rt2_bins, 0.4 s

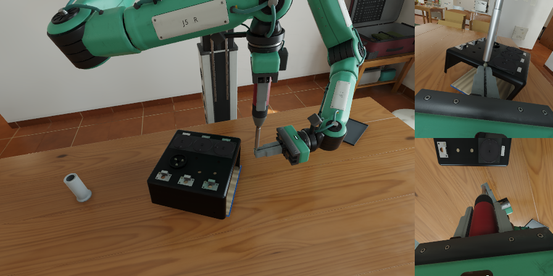R 541 -23 328, 0 1 -100, -97 26 0, 36. L 541 -14 151, 0 -100 -9, -100 0 0, 2. Camera 963 -194 624, -74 7 -67, 16 98 -8

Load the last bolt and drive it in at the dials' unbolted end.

0 127 129 122 128 128 128 254 128 128 128 128 128 128 255
